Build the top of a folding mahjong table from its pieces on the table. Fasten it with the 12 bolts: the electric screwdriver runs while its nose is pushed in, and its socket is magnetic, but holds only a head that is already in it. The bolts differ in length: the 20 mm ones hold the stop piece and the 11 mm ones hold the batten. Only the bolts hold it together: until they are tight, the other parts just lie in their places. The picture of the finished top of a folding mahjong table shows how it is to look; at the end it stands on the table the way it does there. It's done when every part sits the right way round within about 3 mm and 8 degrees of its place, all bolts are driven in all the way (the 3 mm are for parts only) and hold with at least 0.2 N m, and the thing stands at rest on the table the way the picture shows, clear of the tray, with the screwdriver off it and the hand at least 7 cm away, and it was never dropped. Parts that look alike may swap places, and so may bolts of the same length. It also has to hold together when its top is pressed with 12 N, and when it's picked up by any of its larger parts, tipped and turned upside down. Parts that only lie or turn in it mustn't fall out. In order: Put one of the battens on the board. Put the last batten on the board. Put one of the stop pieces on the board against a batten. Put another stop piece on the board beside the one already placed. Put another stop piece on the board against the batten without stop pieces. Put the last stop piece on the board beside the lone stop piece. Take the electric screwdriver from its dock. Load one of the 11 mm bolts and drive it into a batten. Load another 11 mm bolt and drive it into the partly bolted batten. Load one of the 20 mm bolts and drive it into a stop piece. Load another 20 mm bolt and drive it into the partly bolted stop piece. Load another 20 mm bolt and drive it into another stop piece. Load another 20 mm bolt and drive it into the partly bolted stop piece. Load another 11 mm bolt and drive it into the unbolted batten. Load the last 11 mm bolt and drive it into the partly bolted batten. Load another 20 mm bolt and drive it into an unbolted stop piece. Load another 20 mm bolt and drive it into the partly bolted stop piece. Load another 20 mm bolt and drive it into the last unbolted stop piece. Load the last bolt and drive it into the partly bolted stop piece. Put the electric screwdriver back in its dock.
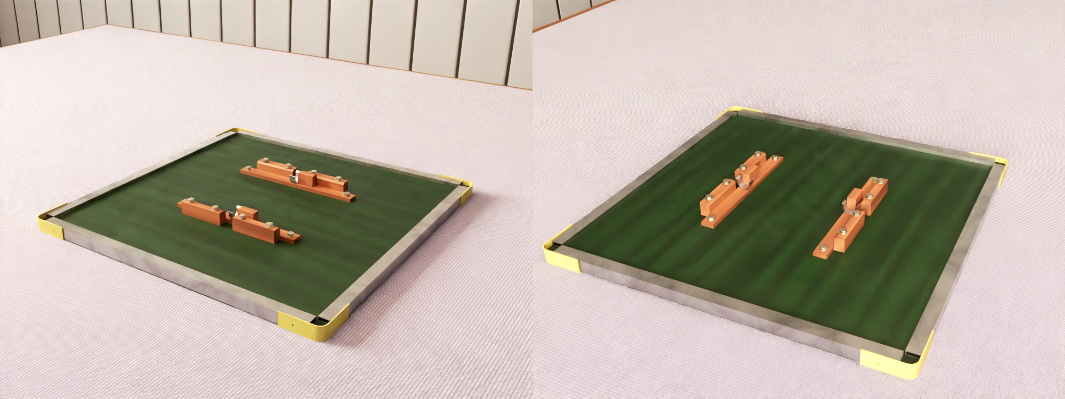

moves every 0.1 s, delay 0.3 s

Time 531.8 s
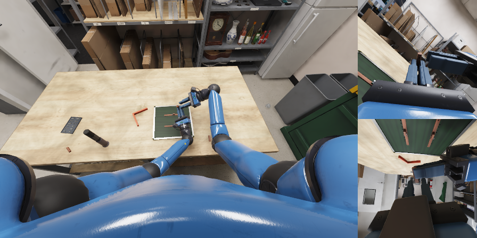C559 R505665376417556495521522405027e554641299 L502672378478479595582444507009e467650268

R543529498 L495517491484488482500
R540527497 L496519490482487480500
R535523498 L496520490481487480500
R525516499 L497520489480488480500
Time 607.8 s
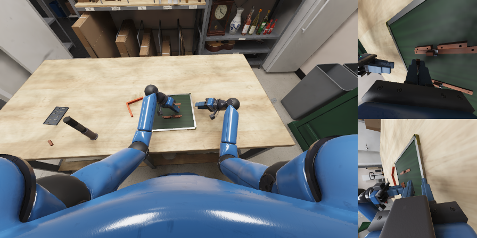C559 R532666377427556540561579502024e559651277 L499669368561579502427555540009e453643290

L494500508491484505500
L493500511489478506500
L491500514487473507500
L490500515487471507500
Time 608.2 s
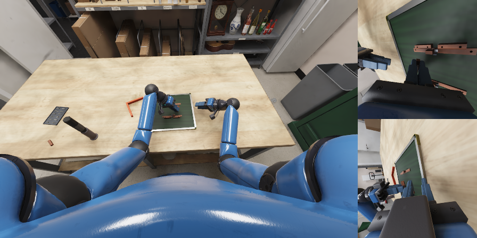C559 R532666377427556540561579502024e559651277 L498669370558581504421555527009e453642291

L491500514487471507500
L491500515488470507500
L490500515488469507500
L490500514489469507500
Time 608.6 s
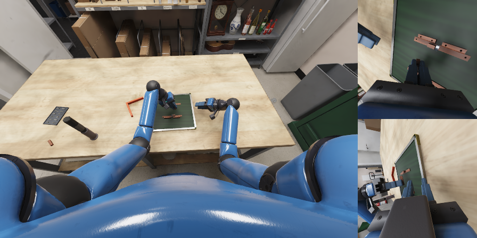C559 R532666377427556540561579502024e559651277 L494669376546588509414547482009e454640295

L490500514490469507500
L490499514491468506500
L491498514491468506500
L491499514491468507500
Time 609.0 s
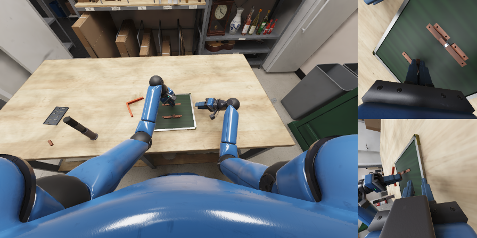C559 R532666377427556540561579502024e559651277 L490670383531594511430531436009e456636300

L490500513492468508500
L490501512493470508500
L491502510493473508500
L494503507493479507500
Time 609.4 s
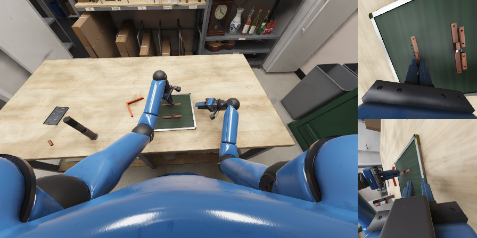C559 R532666377427556540561579502024e559651277 L486669389516598509468514406009e459629307

L496505504495487505500
L498505502497493503500
L499504500
L500502500
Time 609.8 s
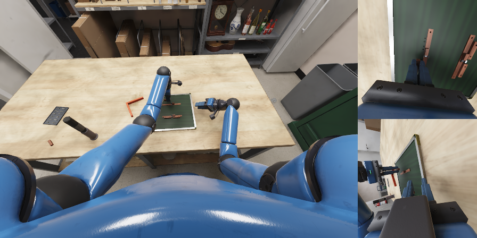C559 R532666377427556540561579502024e559651277 L482671393502600502503502400009e462621314

hold
hold
hold
hold
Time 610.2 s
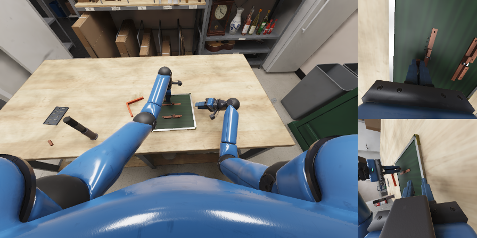C559 R532666377427556540561579502024e559651277 L482672394500600500507500400009e463618316

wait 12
L500501499
L500502496
L500503494
L500504493
L500504494
L500504497
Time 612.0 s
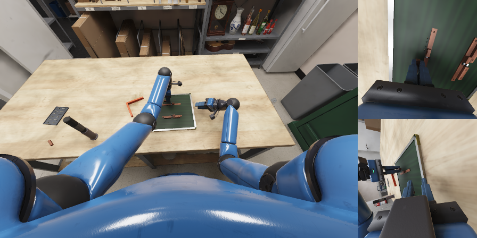C559 R532666377427556540561579502024e559651277 L482673393500600500507500400009e463619315

L500504499
L500504499
L501503499
hold
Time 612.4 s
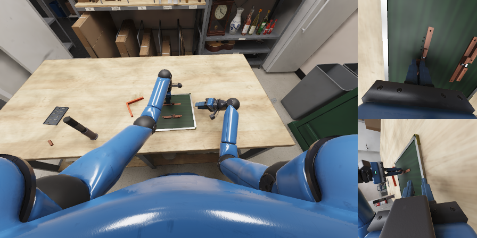C559 R532666377427556540561579502024e559651277 L482675391501600501507500400009e463622313

L501502498
L500503498
hold
L499501500
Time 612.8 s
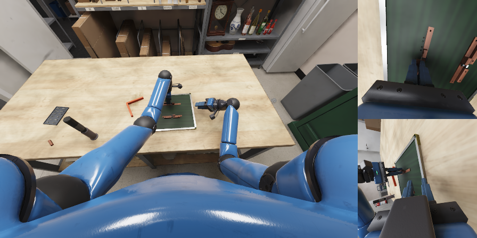C559 R532666377427556540561579502024e559651277 L482676391500600501507501400009e463622313

hold
L499502500
L500503500
hold
hold
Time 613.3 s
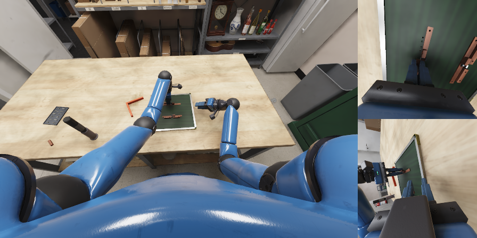C559 R532666377427556540561579502024e559651277 L482676390501600500506500400009e462622313

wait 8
L500503500500500500515
L500503500500500500506
hold
hold
hold
hold
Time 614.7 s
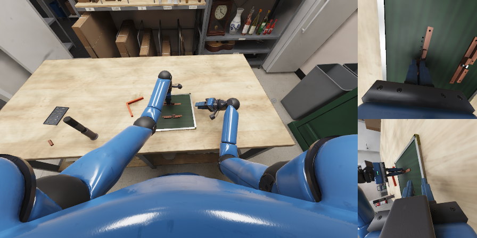C559 R532666377427556540561579502024e559651277 L482676390501600500506500400009e463622313

L500499500
L500497500
L498492503
L495487508501500500500
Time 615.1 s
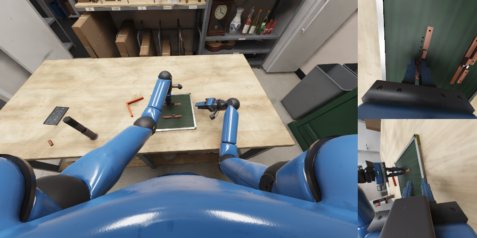C559 R532666377427556540561579502024e559651277 L482677390501600500506500400015e463622313

L492484514
L489485519497500500500
L488487520495500501500
L489491517500500500500
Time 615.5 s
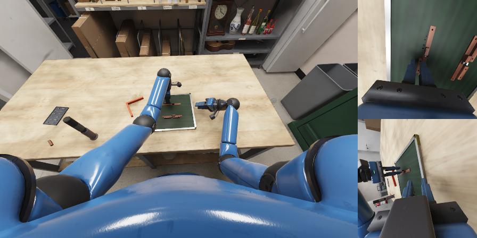C559 R532666377427556540561579502024e559651277 L481673393501600501507501400015e462621314

L493496511503500499500
L497498505
L499498501501500500500
hold
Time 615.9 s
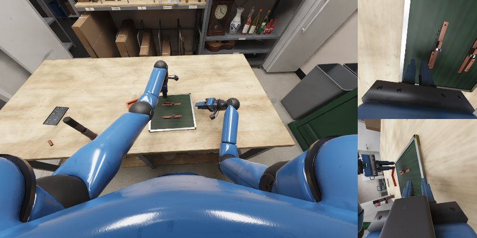C559 R532666377427556540561579502024e559651277 L476668400500600498506498400015e461608322

hold
hold
L500500500
hold
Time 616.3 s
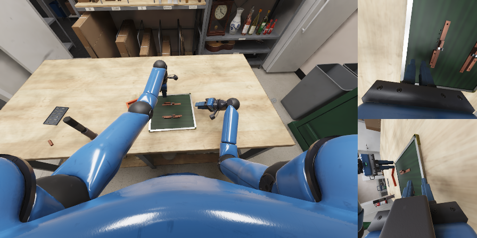C559 R532666377427556540561579502024e559651277 L475668401501600500506500400015e460608323

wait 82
R500499500 L500499500
R500494500e500495501 L500494500e500496499
R500485500e500486501 L500485500e500488499
R500478499e500478500 L500478499e500479499
R500474499e500473500 L500474499e500473500
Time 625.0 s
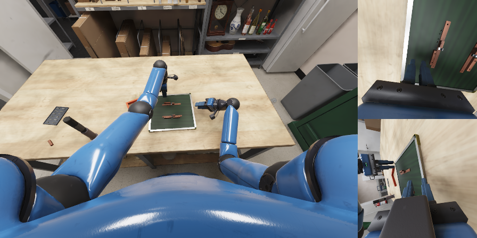C559 R532666377427556540561579502024e559651277 L475668401501600500506500400015e460608323

R500472499e500470500 L500472499e500471500
R500473500e500469500 L500473499e500471499
R500477500e500470499 L500477500e500473498
R500483500e499475498 L500483500501500500500e500478498
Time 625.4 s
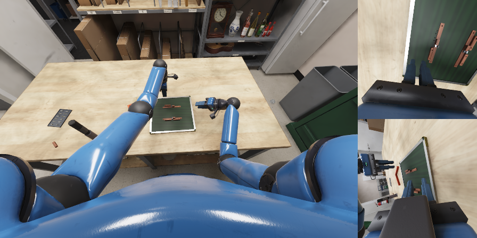C559 R532665377427556540561579502024e560652277 L476666401501600500506500400015e460609323

R500492500e499483498 L500491499e500486498
R500498499
L500500500
hold
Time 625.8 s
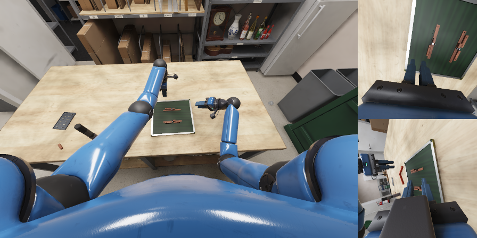C559 R532665377427556540561579502024e560652277 L476667401501600500506500400015e460608323

hold
hold
hold
B500502500
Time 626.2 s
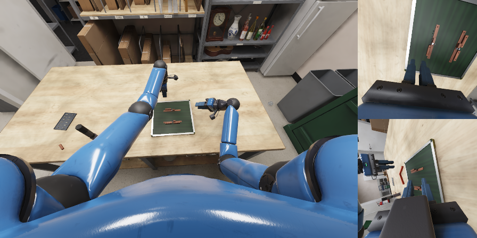C559 R532666377427556540561579502024e559651277 L476668401501600500506500400015e460608323

B500511500
B500525500
R496499500 B500539500
B500548500
B500552500
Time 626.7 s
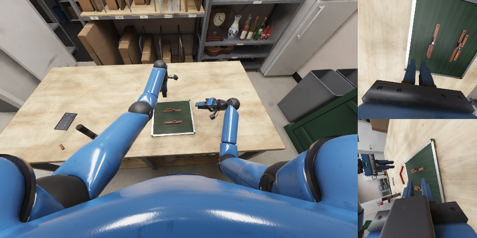C559 R531666377427555540561579502024e558651277 L475668401500600500506500400015e459608323

B500549500
B500540500
B500526500
B500511500
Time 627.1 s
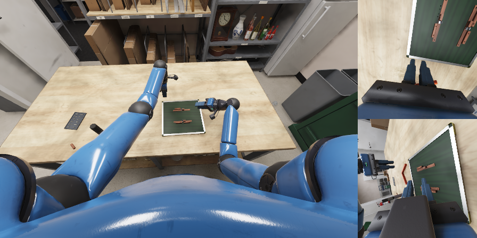C559 R532666377427556540561579502024e557651277 L476668401501600500506500400015e457608322

hold
hold
hold
hold
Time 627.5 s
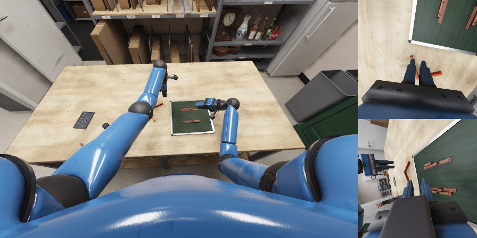C559 R533666377428556540562579502024e561651277 L476668401501600500506500400015e462608323

hold
hold
hold
hold
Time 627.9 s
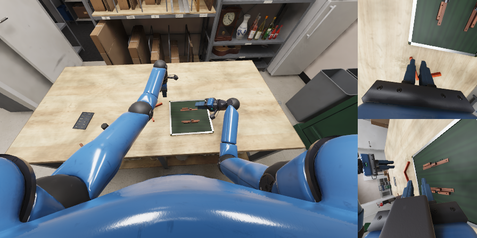C559 R532666377427556540561579502024e559651277 L475668401501600500506500400015e460608323

hold
hold
hold
hold
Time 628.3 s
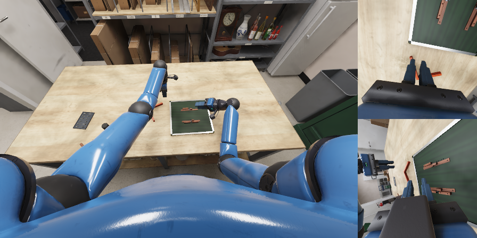C559 R532666377427556540561579502024e559651277 L475668401501600500506500400015e460608323

hold
hold
hold
hold
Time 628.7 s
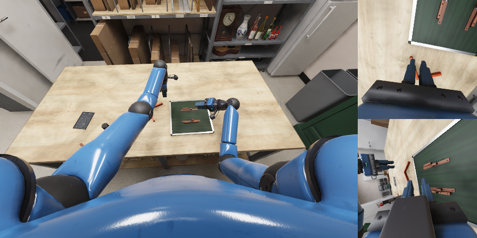C559 R532666377427556540561579502024e560651277 L476668401501600500506500400015e461608323

hold
hold
hold
hold
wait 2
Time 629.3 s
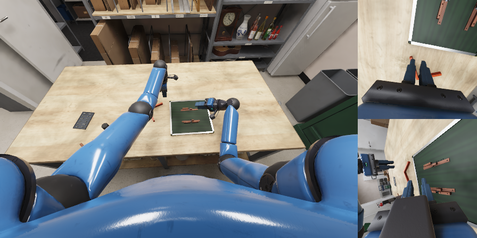C559 R532666377427556540561579502024e559651277 L476668401501600500506500400015e460608323

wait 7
L497500500500500500509
L492500499499501500500
L484499498498502500500
L473499498497504500500
L463500498499505500500
L455500499504506500500
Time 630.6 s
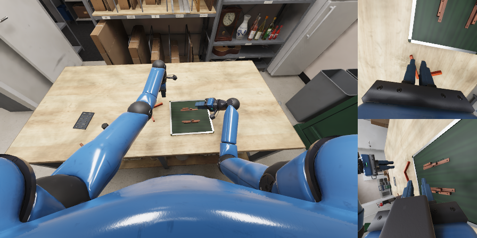C559 R532666377427556540561579502024e559651277 L473668401501600499505499400015e459608323

L452500498506507500500
L451500496503507500500
L451501493500507501500
L451503490499506501500
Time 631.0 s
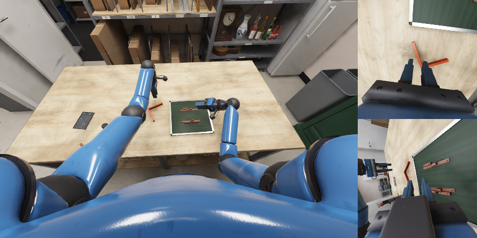C559 R532666377427556540561579502024e559651277 L456668400501600501497501400024e452612321

L451504488499506501500
L452504486499507501500
L453503484499507500500
L454504483500507500500
